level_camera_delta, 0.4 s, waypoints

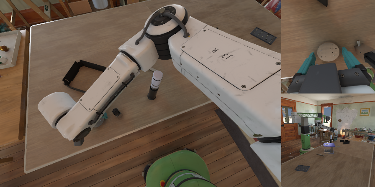R -218 499 63, 0 100 0, 93 0 36, 90. Base. Head -20 68. Camera 525, 0 93 37, 100 0 0

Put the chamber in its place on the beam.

R501506500500500501500 E499500
